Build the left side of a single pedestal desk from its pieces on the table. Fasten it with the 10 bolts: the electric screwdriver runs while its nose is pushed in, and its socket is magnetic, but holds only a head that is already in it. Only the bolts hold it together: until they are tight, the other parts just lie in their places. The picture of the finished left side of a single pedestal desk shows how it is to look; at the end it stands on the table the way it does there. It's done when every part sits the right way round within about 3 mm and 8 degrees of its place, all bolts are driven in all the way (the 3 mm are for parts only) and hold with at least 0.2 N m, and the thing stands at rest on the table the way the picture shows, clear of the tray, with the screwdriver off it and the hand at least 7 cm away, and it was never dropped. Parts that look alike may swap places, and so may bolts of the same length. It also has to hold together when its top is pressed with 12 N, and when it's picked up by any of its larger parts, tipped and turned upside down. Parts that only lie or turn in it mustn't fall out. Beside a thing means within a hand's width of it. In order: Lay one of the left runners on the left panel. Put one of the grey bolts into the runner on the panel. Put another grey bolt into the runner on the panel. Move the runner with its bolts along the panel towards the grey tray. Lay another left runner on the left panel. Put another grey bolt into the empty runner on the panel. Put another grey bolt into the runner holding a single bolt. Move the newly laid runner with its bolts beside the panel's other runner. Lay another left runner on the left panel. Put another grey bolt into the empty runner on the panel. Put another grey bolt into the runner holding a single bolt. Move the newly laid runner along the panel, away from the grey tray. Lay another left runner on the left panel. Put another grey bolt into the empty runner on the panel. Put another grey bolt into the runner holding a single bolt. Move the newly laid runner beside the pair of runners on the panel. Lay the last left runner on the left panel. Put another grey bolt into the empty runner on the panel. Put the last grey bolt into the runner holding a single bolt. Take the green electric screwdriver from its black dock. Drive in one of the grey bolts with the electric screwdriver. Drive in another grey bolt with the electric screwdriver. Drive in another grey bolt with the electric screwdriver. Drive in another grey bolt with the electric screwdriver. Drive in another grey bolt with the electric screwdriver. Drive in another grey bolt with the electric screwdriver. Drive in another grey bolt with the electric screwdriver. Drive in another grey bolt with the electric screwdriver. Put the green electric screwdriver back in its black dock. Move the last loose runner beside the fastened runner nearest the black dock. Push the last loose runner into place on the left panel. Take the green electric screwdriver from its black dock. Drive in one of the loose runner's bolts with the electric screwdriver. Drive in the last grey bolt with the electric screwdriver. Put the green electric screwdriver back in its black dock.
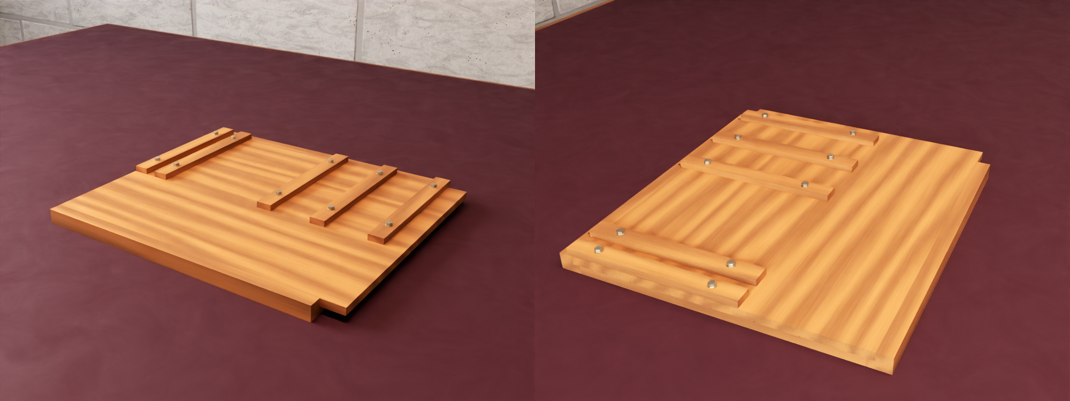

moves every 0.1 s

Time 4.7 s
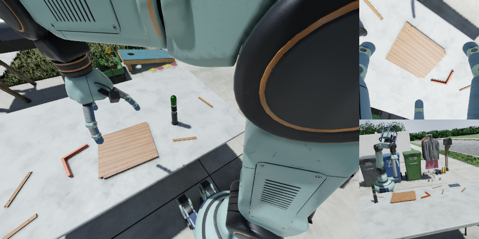C551 R443572308500600500413501451142t500418647i571541647m429541647e523513271 E471550

hold
hold
hold
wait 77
E503502
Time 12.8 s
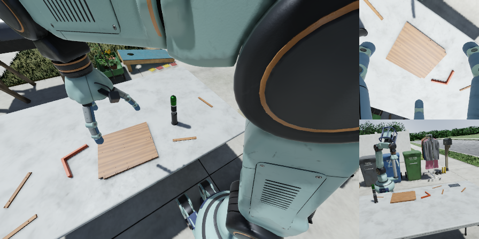C551 R443572308500600501413501451142t500418647i571541647m429541647e523513271 E471550

E519515
E542532
E558545
E555542
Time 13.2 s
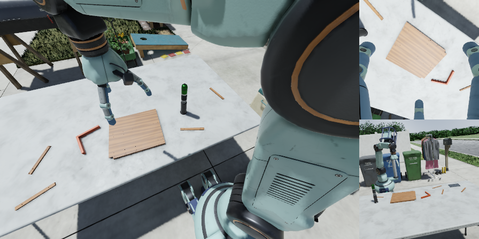C557 R455570316501600501407501464142t500418647i571541647m429541647e528511269 E479557

hold
hold
hold
hold
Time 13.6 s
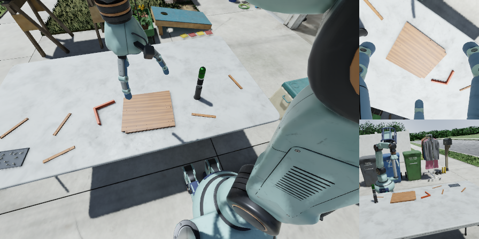C562 R466568322501600500403501476142t500418647i571541647m429541647e533509266 E486562

hold
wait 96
B503502500
B513509500
B526517500
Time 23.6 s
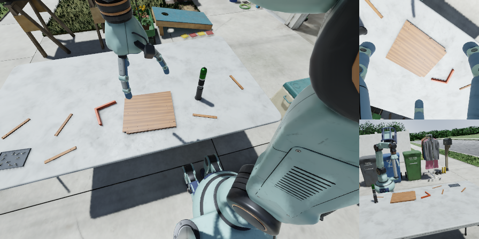C562 R466567322500600501403500476142t500418647i571541647m429541647e533509266 E486562

B535523500
B537525500
B531521500
B519513500
